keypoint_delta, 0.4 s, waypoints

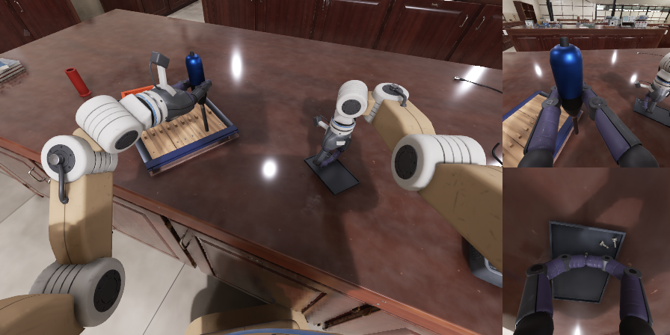R 234 535 455, 0 100 0, 84 0 54, 0, tips 0 -8 128, 0 6 129. L -99 271 468, 50 21 84, 87 -5 -50, 14, tips 0 -8 150, 0 -39 157. Base. Head -8 50. Camera 536, 0 77 64, 100 0 0

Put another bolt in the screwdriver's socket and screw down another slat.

R499497500t500507496i500489493 L500500500488500507511499493t504451459i496565481 B500500500 E500500
